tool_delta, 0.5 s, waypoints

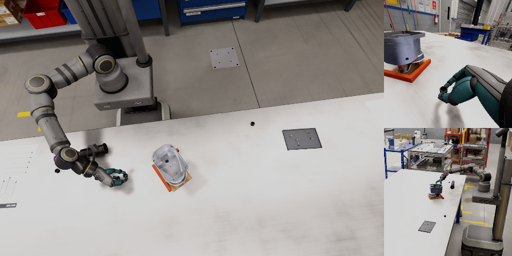R -307 831 218, 56 77 31, 49 0 -87, 6, tips 13 26 105, 13 53 105, 5 37 60. Base. Camera 870, -4 89 46, 100 4 0

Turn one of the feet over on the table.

R481476518500511500494t501503500i500497499m500500501
